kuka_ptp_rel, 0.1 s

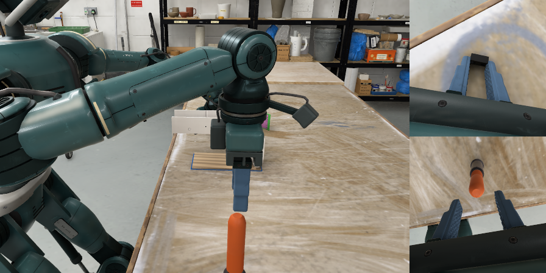R joints 101 48 -83 73 -87 106 25, 535 -337 276, 0 0 -100, 1 -100 0, 50. L joints 80 53 -122 47 -101 87 134, 391 642 16, -50 50 -71, 71 70 0, 23. Torso joints 344. Base. Camera 509 -793 560, -5 92 -39, 100 6 0

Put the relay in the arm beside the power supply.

L: PTP_REL {A1 0.19, A2 0.14, A3 -0.02, A4 0.23, A5 -0.08, A6 0.12, A7 0.04}
L: GRIP(0.3)
